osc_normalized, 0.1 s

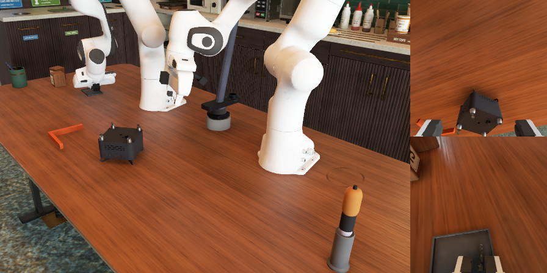R 170 -737 785, -20 -68 -71, -96 29 0, 13. L 256 40 955, 16 -7 -99, 38 93 0, 80. Camera 975 980 1368, -61 -66 -43, -74 67 1

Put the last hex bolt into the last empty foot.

[0.000, 0.000, 0.000, 0.000, 0.000, 0.000, 0.67, 0.000, 0.000, 0.000, 0.000, 0.000, 0.000, -0.99]
